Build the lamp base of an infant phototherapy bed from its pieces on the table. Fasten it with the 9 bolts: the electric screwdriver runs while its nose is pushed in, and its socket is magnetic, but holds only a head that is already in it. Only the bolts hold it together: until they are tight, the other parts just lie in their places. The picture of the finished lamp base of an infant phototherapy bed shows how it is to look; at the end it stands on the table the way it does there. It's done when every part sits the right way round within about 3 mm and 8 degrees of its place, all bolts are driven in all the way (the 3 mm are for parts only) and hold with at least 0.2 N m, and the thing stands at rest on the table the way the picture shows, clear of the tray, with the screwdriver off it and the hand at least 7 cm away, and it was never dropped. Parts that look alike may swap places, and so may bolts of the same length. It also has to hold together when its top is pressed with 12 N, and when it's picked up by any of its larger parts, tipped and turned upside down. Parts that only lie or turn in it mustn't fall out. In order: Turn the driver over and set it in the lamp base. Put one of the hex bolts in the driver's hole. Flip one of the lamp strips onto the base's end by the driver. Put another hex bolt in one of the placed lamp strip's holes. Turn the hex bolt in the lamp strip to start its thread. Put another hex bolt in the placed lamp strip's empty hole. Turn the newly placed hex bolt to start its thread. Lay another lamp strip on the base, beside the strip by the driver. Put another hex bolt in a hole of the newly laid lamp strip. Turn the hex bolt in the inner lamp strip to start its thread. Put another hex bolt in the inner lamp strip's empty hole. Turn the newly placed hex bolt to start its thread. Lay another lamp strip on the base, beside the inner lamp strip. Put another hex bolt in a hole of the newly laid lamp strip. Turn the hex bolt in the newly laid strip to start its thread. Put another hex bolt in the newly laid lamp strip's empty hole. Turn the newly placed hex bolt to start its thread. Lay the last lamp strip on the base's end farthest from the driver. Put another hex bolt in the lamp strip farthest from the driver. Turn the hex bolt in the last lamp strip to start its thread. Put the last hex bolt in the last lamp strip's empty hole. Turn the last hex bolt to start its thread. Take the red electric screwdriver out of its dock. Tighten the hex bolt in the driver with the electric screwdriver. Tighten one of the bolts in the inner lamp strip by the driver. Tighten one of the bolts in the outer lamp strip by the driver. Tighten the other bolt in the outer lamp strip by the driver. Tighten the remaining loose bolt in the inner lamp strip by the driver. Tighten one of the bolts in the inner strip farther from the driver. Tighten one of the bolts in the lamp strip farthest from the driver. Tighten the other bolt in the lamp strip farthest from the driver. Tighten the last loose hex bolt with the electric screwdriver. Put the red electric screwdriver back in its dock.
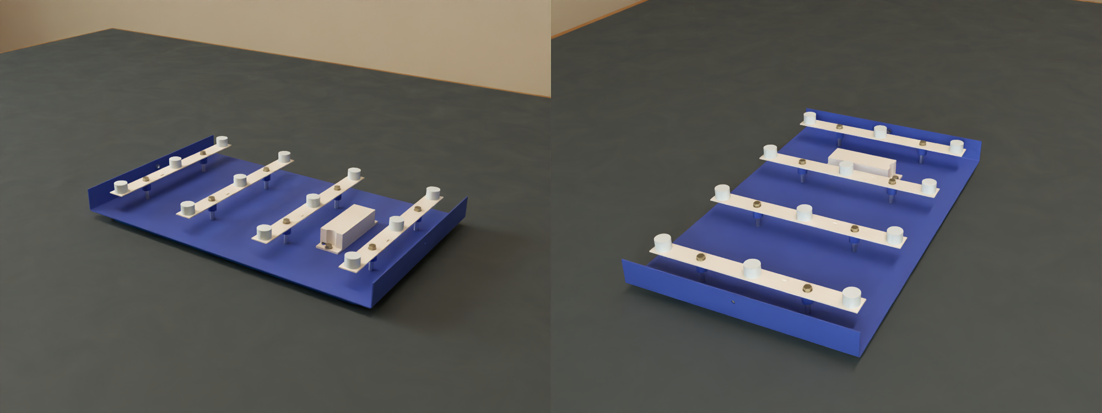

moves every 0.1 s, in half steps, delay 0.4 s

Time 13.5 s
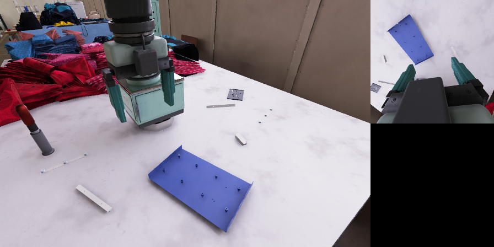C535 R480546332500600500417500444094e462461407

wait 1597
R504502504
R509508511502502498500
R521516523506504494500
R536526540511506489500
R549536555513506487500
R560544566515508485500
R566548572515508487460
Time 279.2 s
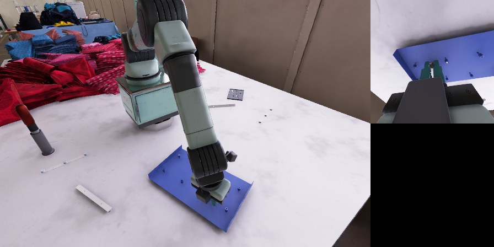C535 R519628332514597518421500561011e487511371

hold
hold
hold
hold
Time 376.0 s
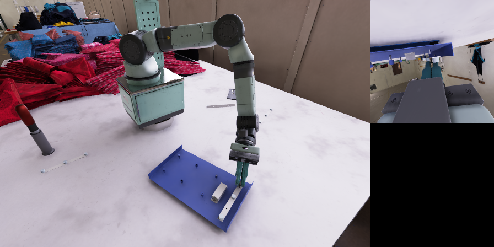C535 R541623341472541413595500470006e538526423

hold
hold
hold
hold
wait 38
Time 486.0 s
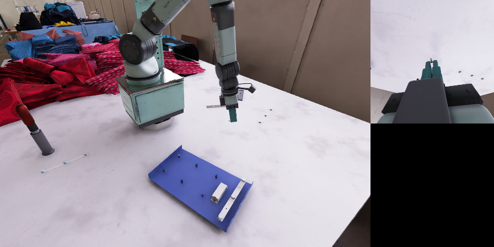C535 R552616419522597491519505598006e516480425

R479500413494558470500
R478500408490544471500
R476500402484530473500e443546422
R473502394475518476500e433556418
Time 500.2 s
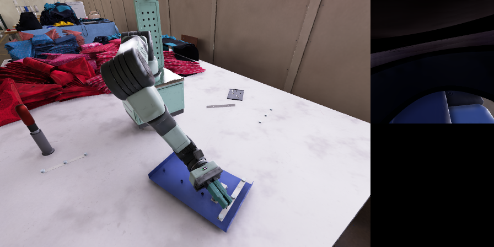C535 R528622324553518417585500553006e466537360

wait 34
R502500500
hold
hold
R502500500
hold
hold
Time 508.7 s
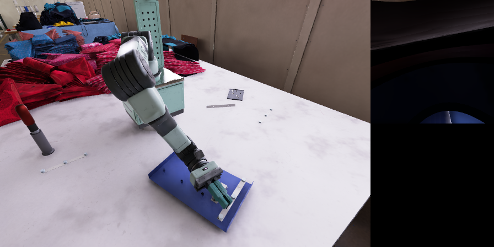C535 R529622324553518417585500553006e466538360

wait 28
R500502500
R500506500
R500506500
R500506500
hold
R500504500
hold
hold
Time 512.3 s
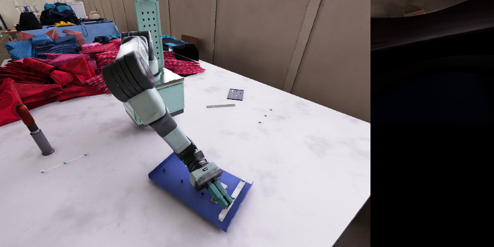C535 R529623324553518417585500553006e466539360

hold
hold
hold
hold
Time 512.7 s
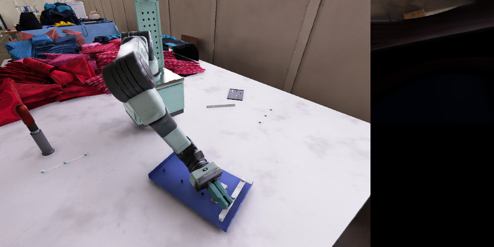C535 R529623324553517417584500553006e466539360

hold
Re442530492
hold
hold
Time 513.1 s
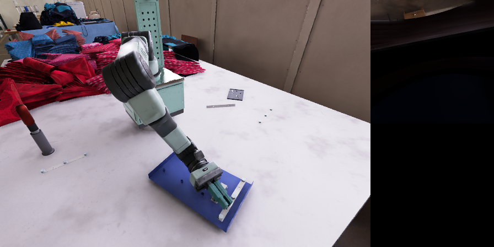C535 R529623324553518417584500553006e466539360

hold
hold
hold
hold
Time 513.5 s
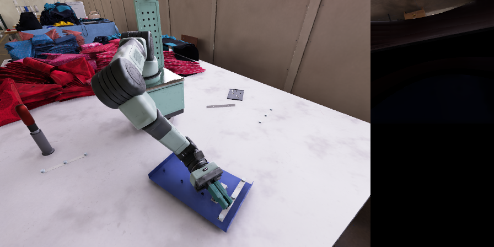C535 R529623324552518417585500553006e459543359

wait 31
R500504502
R500504504
hold
R502504502
R502504500
hold
R500504498
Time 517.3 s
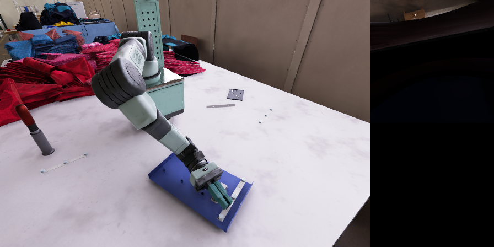C535 R529623324552517417585500553006e459543359

R498504498
hold
R496504498
R496504500
hold
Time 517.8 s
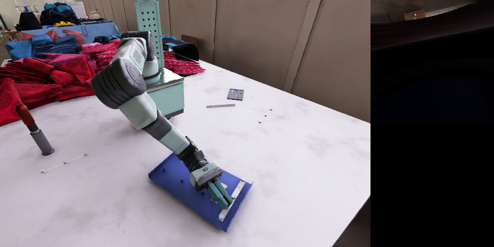C535 R529623324552517417585500553006e459543359

R500500502
R500500502
R502502502
R502502500
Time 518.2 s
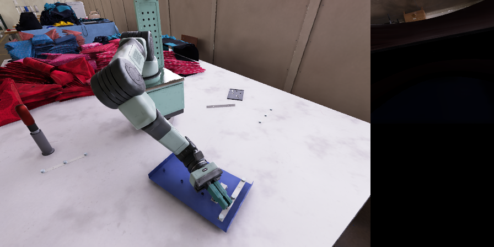C535 R528623324553518417584500554006e458543359

R502502500
hold
hold
hold
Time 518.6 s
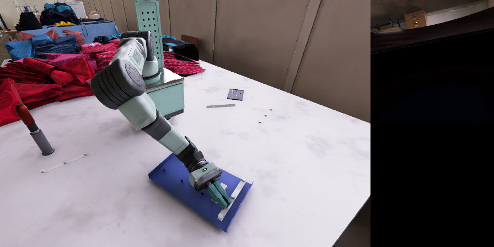C535 R528624324552518417585500553006e459543359

hold
Re381582509
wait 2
R502498500
hold
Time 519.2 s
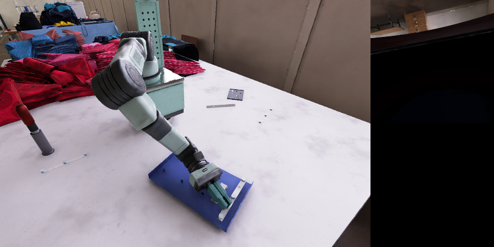C535 R529624324552518417585501553006e451548359

hold
hold
R500500500
hold
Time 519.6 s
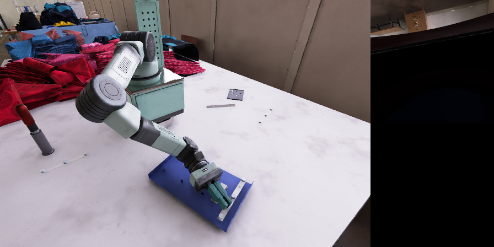C535 R528624324552518417585500553006e444553360

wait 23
R500502500
hold
R500504500
R500504500
R502506502
hold
R502504500
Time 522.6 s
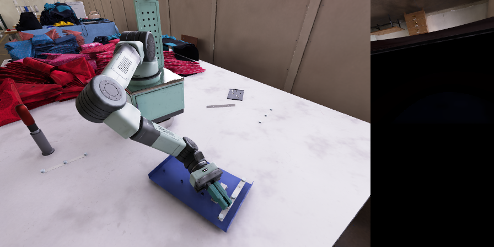C535 R528624324552518417585500553006e444554360

hold
R500504498
hold
R498504498
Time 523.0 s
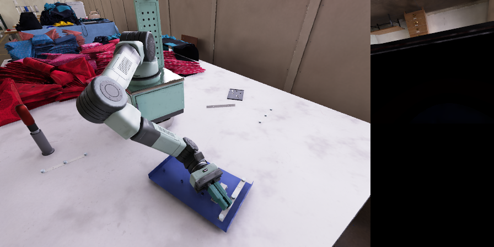C535 R529624324552517417585501553006e444554360

hold
R496502498
R496502500
R496504500
R498504502
hold
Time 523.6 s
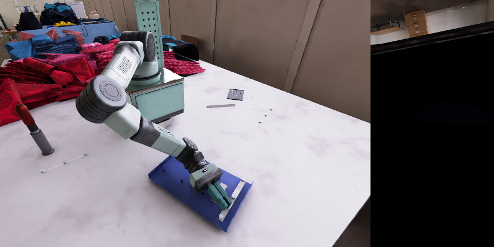C535 R529624324553518417584500554006e444554360

hold
R500504500
hold
R500504500502500500505
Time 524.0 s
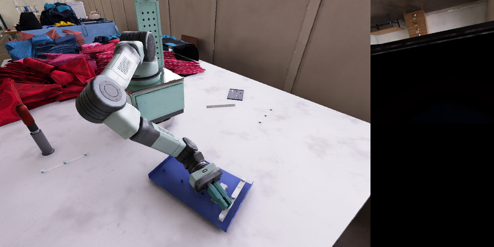C535 R528624324553517417584500554006e444554360

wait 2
R500500500
R500494500
R500490500
R500486500
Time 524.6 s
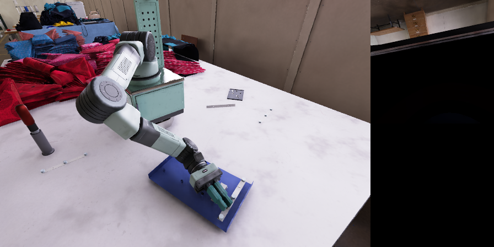C535 R528625324553518417584500554011e444554360

R500484500
R500484500
hold
hold
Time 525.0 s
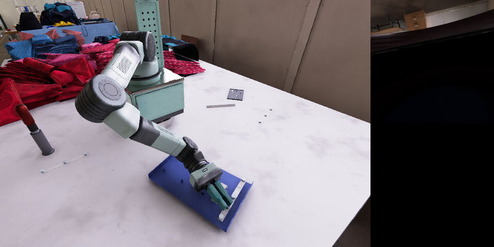C535 R528624324553518417584500554011e444553360

hold
hold
Re410596532
hold
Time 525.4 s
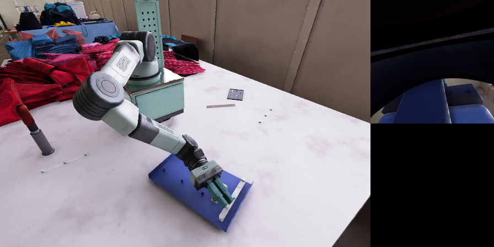C535 R528621324553518417584500554011e443551359

hold
R502496500
hold
hold
hold
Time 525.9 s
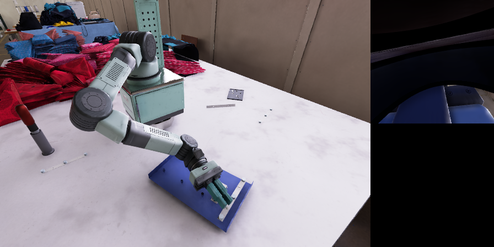C535 R529621324552518417585500553011e432563363

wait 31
R502498500500500502500
R504496500499498508500
R504490500499496518500
R502488500496492532500
R500484500493488546500
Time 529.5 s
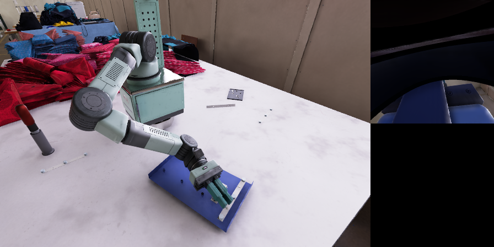C535 R528621324553518417585500553011e432563363

R500486500492482558500
R500486500492478566500
R498488498492476566500
R498490500492474566500
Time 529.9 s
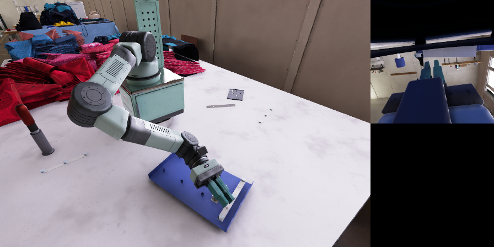C535 R529619324552525419581515557011e435553361

R500494500494470564503
R502494500496466564500
R500496500496464562500
R500496504496462560500
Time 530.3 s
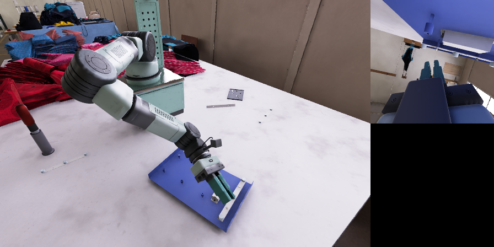C535 R529617324550541424560547564011e443535359

R498498504496460558500
R498496502499456554500
R500496502501454552500
R500498502503452552500
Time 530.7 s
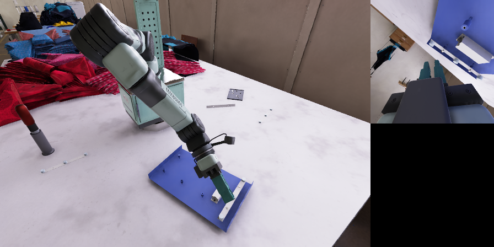C535 R529616324544559432518568571014e457514363

R500498502503450550500
R498498502503446548500
R498498504505446544500
R498498504507444543500
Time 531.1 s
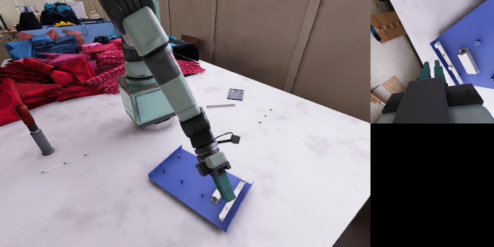C535 R529615325537574444468567567014e471500371

R498500504507442541500
R496502504510440539500
R496502504512440535500
R496502504512438531500
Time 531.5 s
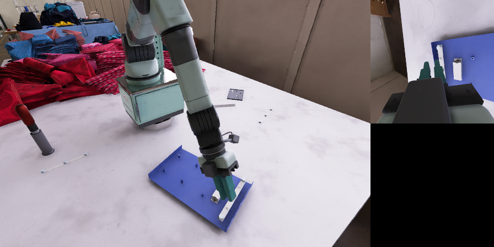C535 R528615325529586458426548548014e486493380

R498502504514438529500
R498502504516434527500
R498500502517434523500
R498502502515432521500
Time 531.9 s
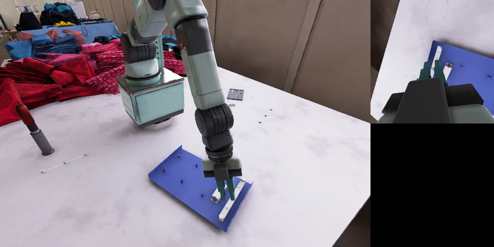C535 R528615326518595473403522513014e493494383

R500502502513432517500
R500502502511432513500
R500502500508432506500
R502504498504432504500
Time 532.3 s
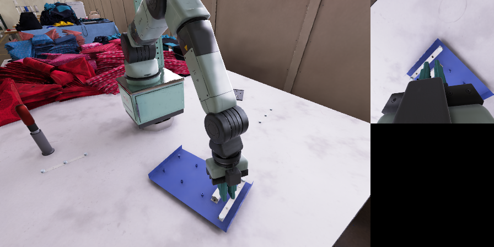C535 R527615327508599490405505468014e492498380

R500504496502432502500
R502504498500432500500
R500506496500430498500
R502506496500430498500
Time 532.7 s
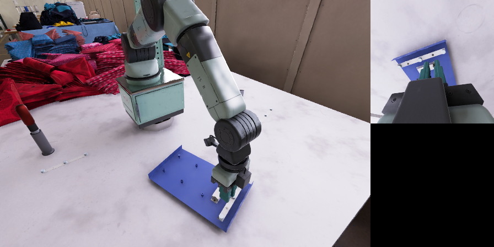C535 R527615327501600500431500428014e490503376

R500508496500432500500e477514485
R502510498500430500500
R502512498500430500500
R502514498500430498500
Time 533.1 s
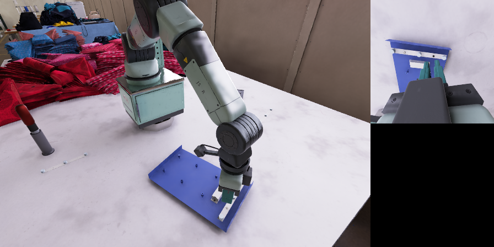C535 R527616326500600500474500403014e486505373

R502518498500434498500
R500520498500442500500
R502522498500452500500
R502518498500468500500
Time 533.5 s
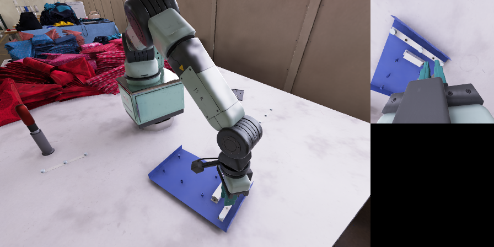C535 R528618326500600500524501403014e482509370

R500514498500482500500
hold
R500502500
R500500500498500500500
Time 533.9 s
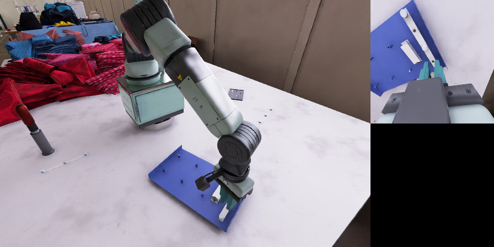C535 R528623325500600501563501423014e480514367

hold
R500500500
hold
hold
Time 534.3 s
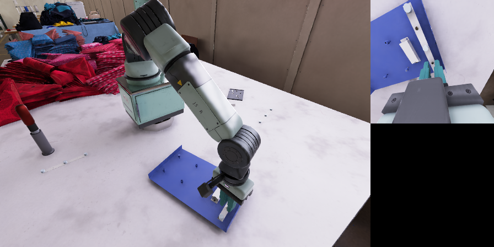C535 R528624325500600501567501426014e480515367

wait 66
R500502500500500500486
R500504500
R500506500
R500508500
R500508500
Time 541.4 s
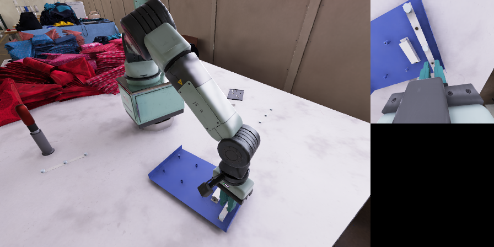C535 R528624325500600500567500426014e480514367

R500506500
R500504500
R500506500
hold
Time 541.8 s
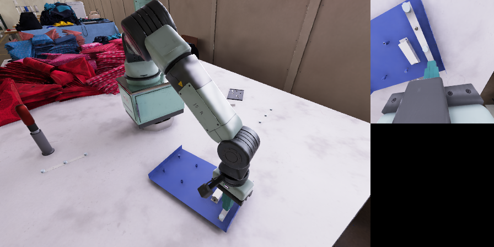C535 R528626325500600500567500426000e481516367

hold
hold
hold
hold
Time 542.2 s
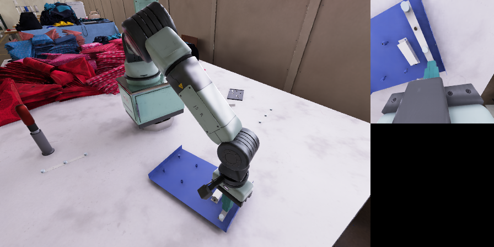C535 R528626325500600500567500426000e481516367

hold
hold
hold
hold
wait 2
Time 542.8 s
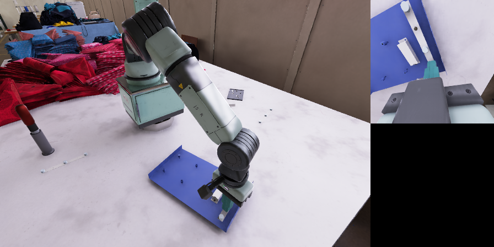C535 R528626325500600500567500426000e481516367

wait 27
R498502500
R498504500500506500500
R498504500500540500500
R498504500500576500500
R500504502502594500500
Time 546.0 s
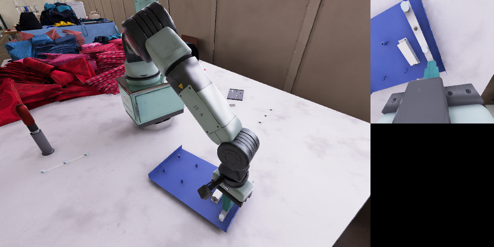C535 R528626325500600500567500426000e481516367

R500504502502598500500
R500504500500598502500
R498504500500600502500
R498504500500602502500
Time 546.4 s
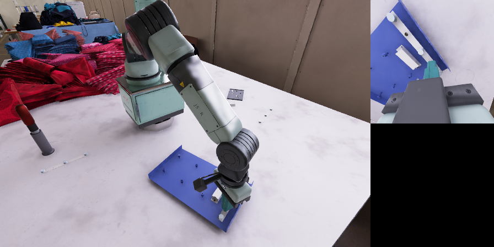C535 R528627325500600500538500407000e482515368

R498504500500600500500
R500504502500600500500
R500504502500600502500
R500504502502600502500
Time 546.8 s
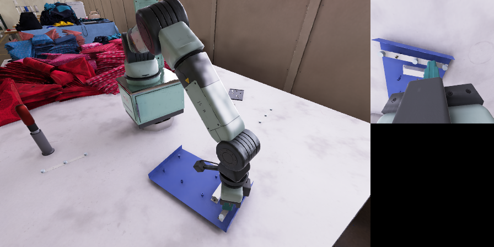C535 R528627325500600500469500405000e488513370

R498504502502600500500
R498504502500602500500
R500504502500598502500
R500504502500598502500
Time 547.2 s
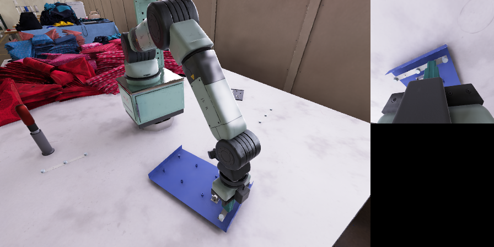C535 R528627325500600500416500446000e493512374

R500504502500602502500
R500504502500602500500
R500504500502600500500
R500504502502600500500
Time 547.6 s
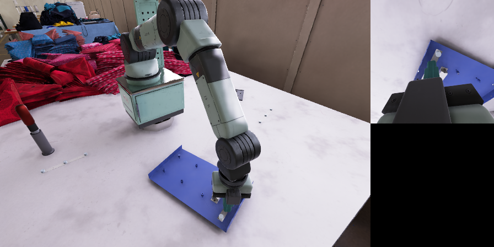C535 R528627325500600500402500522000e500512378

R500504502500600502500
R500504502500600502500
R500504502500600502500
R500504502500600500500
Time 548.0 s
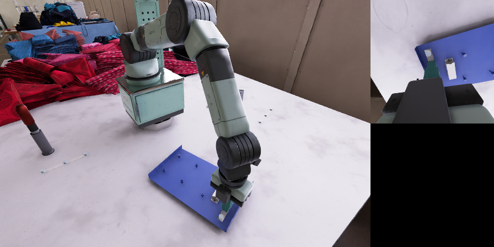C535 R528627325500600501433500574000e504513380

R500504500500600500500
R500504500500602500500
R500504502500600502500
R500504502500576502500
